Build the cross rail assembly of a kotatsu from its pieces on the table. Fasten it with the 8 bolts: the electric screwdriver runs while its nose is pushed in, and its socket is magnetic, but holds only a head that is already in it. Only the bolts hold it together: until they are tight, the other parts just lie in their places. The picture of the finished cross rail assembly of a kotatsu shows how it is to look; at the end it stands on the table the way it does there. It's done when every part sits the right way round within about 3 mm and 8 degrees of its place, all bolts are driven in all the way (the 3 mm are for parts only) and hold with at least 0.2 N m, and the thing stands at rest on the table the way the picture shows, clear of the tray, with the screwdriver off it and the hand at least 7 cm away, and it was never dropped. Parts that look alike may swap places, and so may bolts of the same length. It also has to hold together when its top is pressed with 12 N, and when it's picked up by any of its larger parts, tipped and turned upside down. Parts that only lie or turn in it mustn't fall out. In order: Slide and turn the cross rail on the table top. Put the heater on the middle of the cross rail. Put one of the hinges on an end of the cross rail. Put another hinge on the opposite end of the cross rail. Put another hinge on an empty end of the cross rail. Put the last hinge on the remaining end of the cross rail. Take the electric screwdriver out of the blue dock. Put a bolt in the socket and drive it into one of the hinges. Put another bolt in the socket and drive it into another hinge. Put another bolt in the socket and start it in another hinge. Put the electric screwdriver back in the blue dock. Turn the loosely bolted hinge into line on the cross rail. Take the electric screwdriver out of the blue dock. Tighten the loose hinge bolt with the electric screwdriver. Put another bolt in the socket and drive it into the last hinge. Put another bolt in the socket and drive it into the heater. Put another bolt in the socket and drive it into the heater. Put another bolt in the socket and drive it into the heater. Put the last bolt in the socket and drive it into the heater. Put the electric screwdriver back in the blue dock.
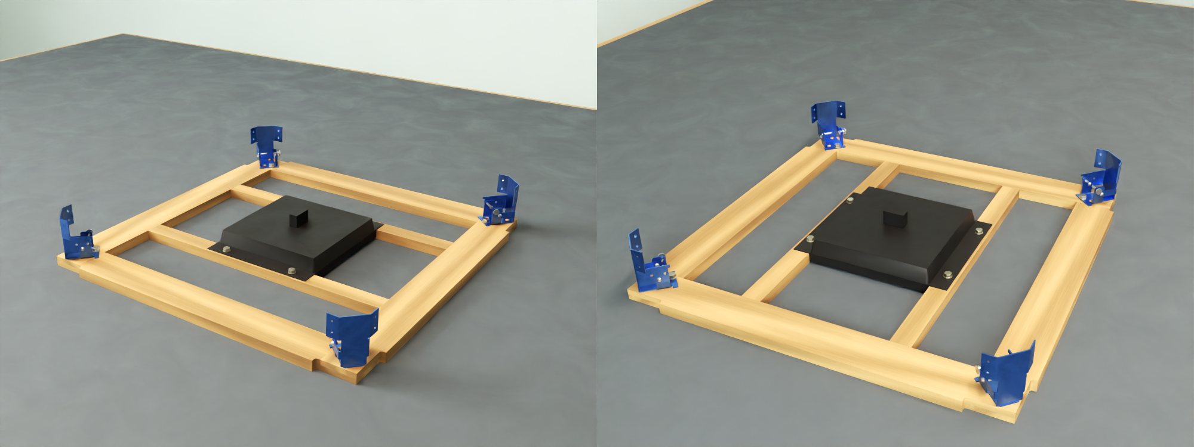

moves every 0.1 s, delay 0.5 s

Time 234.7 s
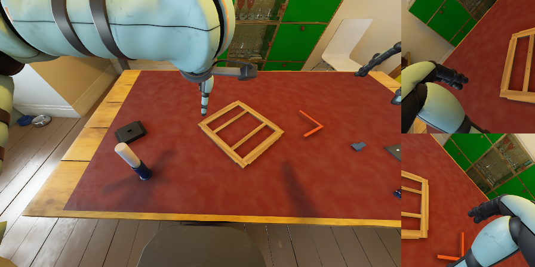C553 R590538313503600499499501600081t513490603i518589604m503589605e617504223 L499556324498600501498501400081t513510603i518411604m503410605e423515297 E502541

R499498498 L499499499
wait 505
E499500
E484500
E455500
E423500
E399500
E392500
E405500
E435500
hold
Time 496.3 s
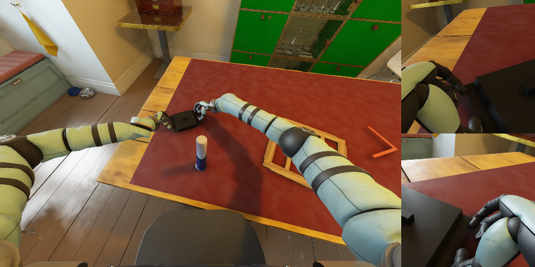C557 R493631365448583478460500592018t511518591i514560590m505537561e566582296 L458630355552582524540501408022t510485591i514437591m505463557e389571279 E500546

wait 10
R497496496 L504497499i500503500
R496502496 L504503498
R497505497 L504506498
R498502497i500502501 L503502499m500500499
R498503497 L503500499
R499503499t501499501i499503501m500500501 L502500500t502499500i500502500m500500501
R500502499t501498501i499504501 L500499500t502501500i500499500m500500504
R501501500t500497501m500500501 L499499499t502502500i500498500m500500505
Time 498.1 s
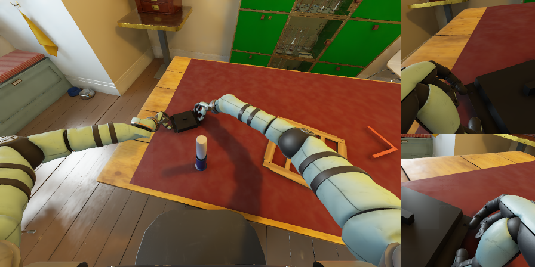C557 R492632365448582477460500592018t512517590i514560590m505537561e565583296 L458633355552582524540501408021t511484591i513437592m505463557e389573279 E500546

R502501500 L499499499t501503500m500500504
R503501500i499504501 L498498499
R504501500t499498501i499504502 L497497498t500501500
R505500499t498498501i499505502 L497497498
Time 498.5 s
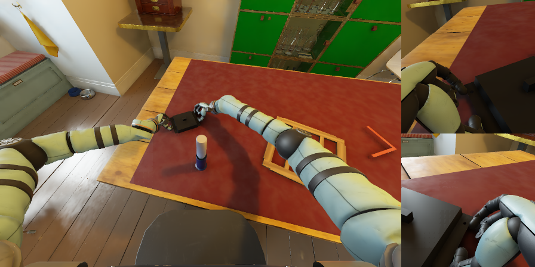C557 R492633366448582477459500591019t513517589i514561591m505537562e563584297 L458634356552582524539502408020t512483590i514438591m505464557e389574280 E500546

R506499499 L497497499
R506495500t498498501i499505502 L497494499
R507490501t498498501 L497489498
R506481500t499500500i499502501 L497481497e494485501
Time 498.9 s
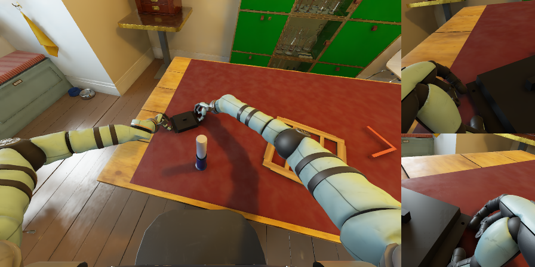C557 R493633367448582477459500591021t515515590i514562590m505537562e563584297 L457634356553582523539501408023t514486590i514436591m505464562e389573279 E500546

R505473499i500498499e512486505 L496474496
R506470500t500501499 L496470496
R506472500t501501499 L496472498
R504480499t501501500i500499500 L497481499
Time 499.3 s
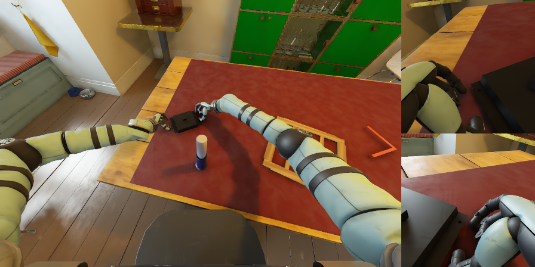C557 R495632367449583477459500591025t513514591i513566592m505537562e565583297 L455632355553582523539501408023t514485590i514436591m505464562e387571278 E500546

R502488499i500499500 L499488499
hold
hold
hold
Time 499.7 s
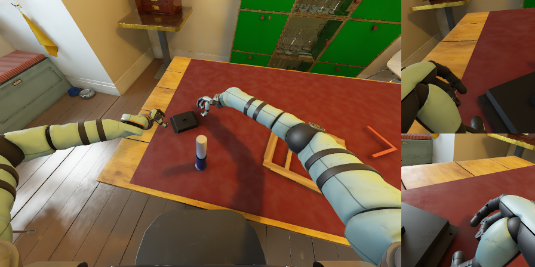C557 R497622368449583477459500591024t513514591i513565592m505537562e571577299 L453622354552582524539502408023t514485590i514436591m505464562e383563277 E500546

hold
hold
hold
hold
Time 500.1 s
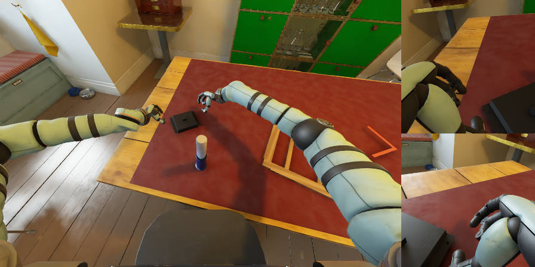C557 R498618368448583477459500591023t513515591i513564592m505537562e573576299 L452618354553582523539501408023t514485590i514436591m505464562e382561277 E500546

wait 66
R501495499 L500495499
R501490499 L500490499
R499489498 L501490499
R497493497
R496502497501500500500 L502505499
R496514497 L503517500
R496522497 L504524501
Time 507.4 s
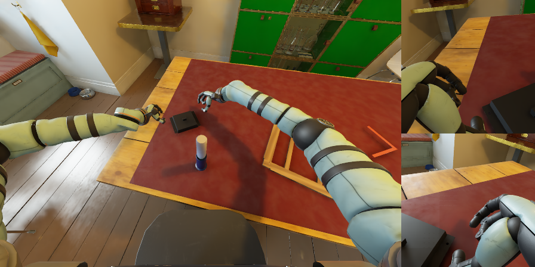C557 R498616368449583477459500591023t513515591i513564592m505537562e573575299 L452616354552582523539501408023t514485590i514436591m505464562e382560277 E500546

R495524497 L504525500e509516504
R496521497 L504521500
R499514497 L503515500
R500507497 L503508500
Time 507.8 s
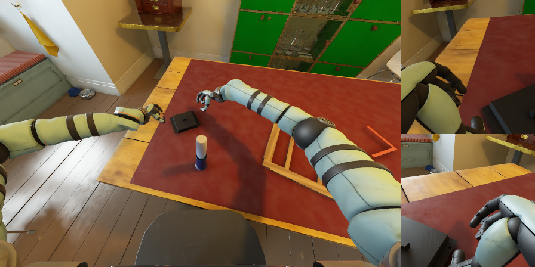C557 R496618367449583478459499591023t514515591i513564592m505537562e572576299 L453619354553582523539501408023t514485590i514436591m505464562e383562277 E500546

R500502498 L501502499
hold
hold
hold
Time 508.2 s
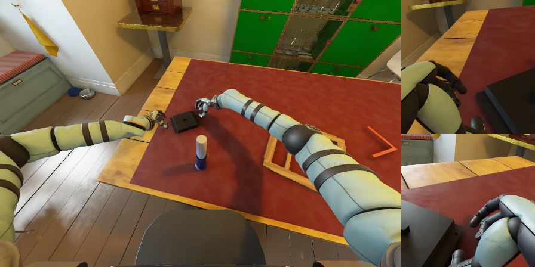C557 R494628367449583477459499591023t514515591i513564592m505537562e568581297 L454629355553582523539501408023t514485590i514436591m505464562e386569278 E500546

hold
hold
hold
hold
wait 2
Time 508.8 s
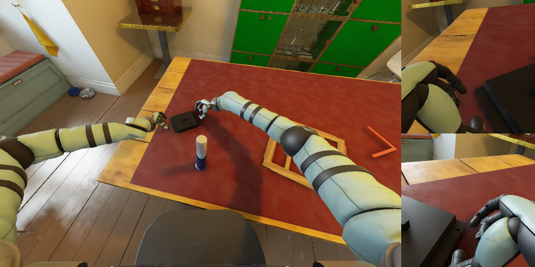C557 R494629367449583478459499591023t514515591i513564592m505537562e567581297 L455630355552582523539501408023t514485590i514436591m505464562e386570278 E500546

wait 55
R501500498 L502499499
R502505497 L504502500
R501509497499500500500 L506505501
R500508498 L505506500500500500500
R499506498 L503506499
R498504497 L502504499
R498504496 L502503500
R497504496 L503502500
R496504496 L503500500
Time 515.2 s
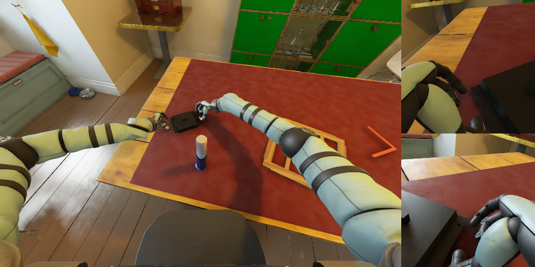C557 R494632366449583477459500591023t514515591i513564592m505537562e565583297 L456632355553582523539501408023t514485590i514436591m505464562e388572279 E500546

R495504496 L503499501
R494504496t500499501 L504499501
R494504496i500501502 L504499501
L504499501i500500501
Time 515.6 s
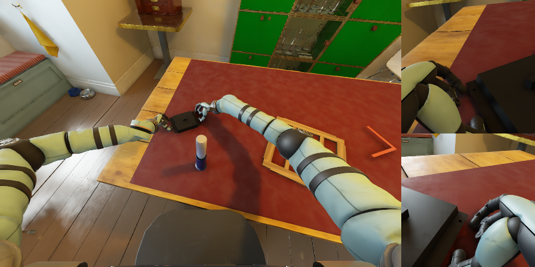C557 R494633367448582477459500591023t514515590i513564591m505537562e564584297 L457634356553582523539501408023t514485590i514436591m505464562e389574280 E500546

R496502497t500499501 L504498502
R496501497t500500501i500501501 L505496502t502500501
R496500497t501502500i500498500m500500499 L505495501t501498501i500502500m500500499
R496499497m500500498 L505494501t502498500m500500498
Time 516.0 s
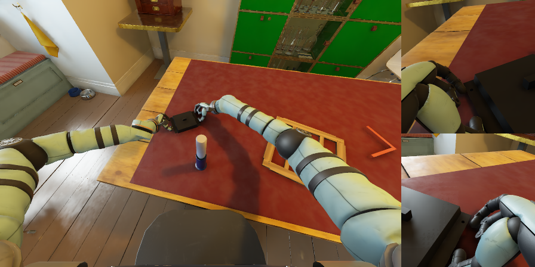C557 R493633366449583477459500591022t514515590i514563590m505537562e563584297 L458634356553582523539501408023t512485590i513436591m505464562e389574280 E500546

R497498497m500500497 Lm500500497
R497497497 L505495500500501500500t502498500i500502500
R497496497i500498500m500500497 L505494500m500500498
R497495497 L505492500m500500498
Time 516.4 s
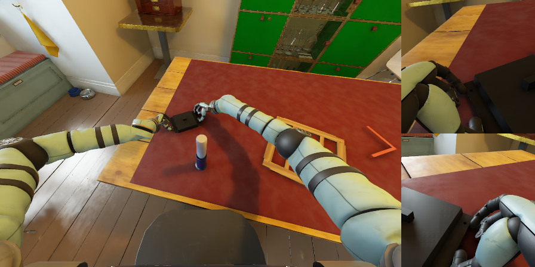C557 R493633366449583477459500591022t512515590i514563591m505537562e564584297 L458634356552582523539501408023t511485590i513436591m505464562e390574280 E500546

R496494497t501502500 L506491499t502498500i500503500
R496492496 L506490499
R496491496 L505490499
R497489496t502501500i500500501m500500501 L504489499t503498499
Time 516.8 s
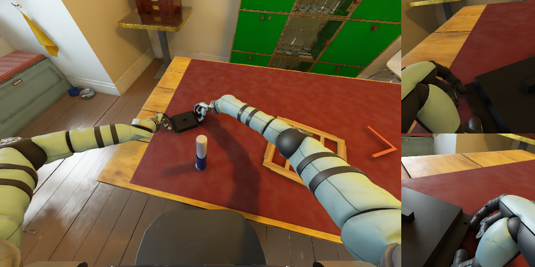C557 R493633365449583477459501591021t512516590i514562591m505537559e565583296 L458633356552582523539500408022t511485590i513437591m505464559e389573280 E500546

R497490496 L504490499t503497499
Rt503500500m500500502
L504495499
Ri500501501m500500502
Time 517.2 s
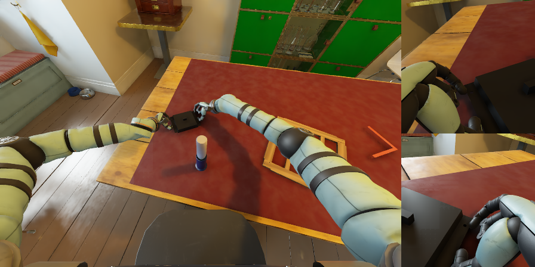C557 R493632365449583477460501592019t511517590i514561590m505537558e566583296 L458632355552582523540501408021t510484591i513437591m505464558e389572279 E500546

hold
hold
Rm500500501
hold
